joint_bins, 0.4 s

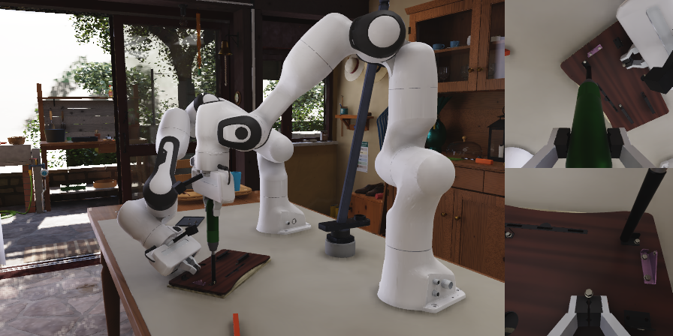R joints -11 56 39 105 23 56 48, 508 -10 30, -59 59 -55, 71 71 1, 2. L joints 17 1 17 135 -2 42 39, 480 80 221, 3 0 -100, 6 -100 0, 33. Camera 863 1145 487, -42 -90 -14, -90 43 -1

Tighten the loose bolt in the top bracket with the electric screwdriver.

128 128 128 128 128 128 128 0 128 129 128 128 127 127 128 0
